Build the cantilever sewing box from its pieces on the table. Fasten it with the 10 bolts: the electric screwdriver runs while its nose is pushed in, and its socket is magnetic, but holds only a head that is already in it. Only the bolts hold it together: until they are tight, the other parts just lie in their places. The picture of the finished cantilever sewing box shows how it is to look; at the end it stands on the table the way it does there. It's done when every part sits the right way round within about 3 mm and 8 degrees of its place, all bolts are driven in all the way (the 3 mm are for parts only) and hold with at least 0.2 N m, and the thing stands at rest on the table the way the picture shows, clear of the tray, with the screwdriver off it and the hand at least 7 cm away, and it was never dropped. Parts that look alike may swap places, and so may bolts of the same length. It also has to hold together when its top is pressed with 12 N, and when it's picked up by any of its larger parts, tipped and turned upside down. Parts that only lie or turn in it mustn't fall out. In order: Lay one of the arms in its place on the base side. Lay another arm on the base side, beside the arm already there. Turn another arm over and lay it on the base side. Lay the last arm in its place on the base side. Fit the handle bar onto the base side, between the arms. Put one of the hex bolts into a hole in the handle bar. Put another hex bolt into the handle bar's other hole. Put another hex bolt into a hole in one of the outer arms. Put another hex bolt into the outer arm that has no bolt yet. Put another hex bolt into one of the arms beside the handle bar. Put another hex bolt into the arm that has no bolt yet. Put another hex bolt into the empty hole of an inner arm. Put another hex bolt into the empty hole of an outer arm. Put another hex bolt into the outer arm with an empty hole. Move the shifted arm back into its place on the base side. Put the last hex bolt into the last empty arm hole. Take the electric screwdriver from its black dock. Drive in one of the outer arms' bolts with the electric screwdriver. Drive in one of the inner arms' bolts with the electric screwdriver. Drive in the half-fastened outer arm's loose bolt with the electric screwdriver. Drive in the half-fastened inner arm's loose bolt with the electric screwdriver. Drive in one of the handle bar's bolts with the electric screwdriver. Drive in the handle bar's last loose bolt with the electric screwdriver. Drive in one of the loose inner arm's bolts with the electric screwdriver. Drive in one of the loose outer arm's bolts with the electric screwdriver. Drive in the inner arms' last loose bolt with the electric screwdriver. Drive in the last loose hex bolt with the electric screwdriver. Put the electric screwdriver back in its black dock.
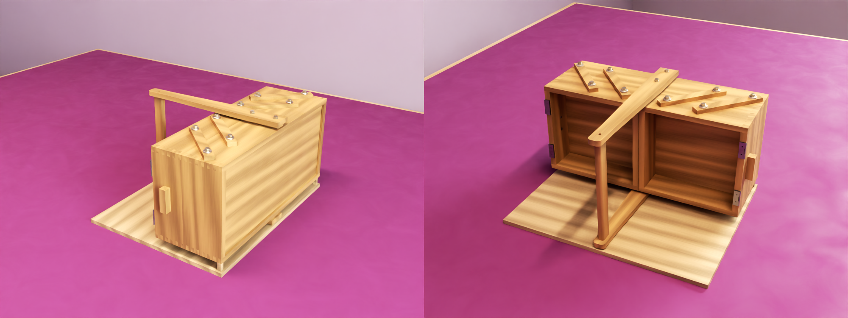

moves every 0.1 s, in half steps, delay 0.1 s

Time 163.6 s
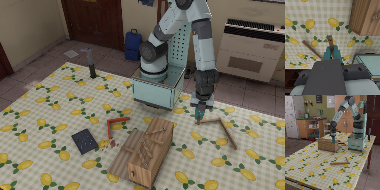C540 R557694440500600500404500526012e543571488

R443508500500536500500
R440508499500538500500
R439510502500538500500
R442510503500538500500
R444510502500538500500
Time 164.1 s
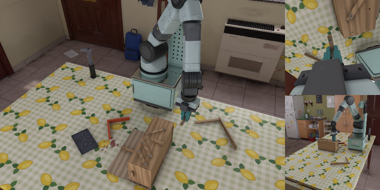C540 R542696440500600500418500557012e538570487

R445510501501538502500
R445508501499536503500
R445504501500538500500
R445502501500538500500
R445502501500536500500
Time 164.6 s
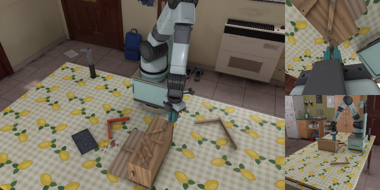C540 R527698441500600500442500582012e534570483

R450504501500532500500
R458508500500526500500
R471512500500520500500
R480514500501514502500
R491514500
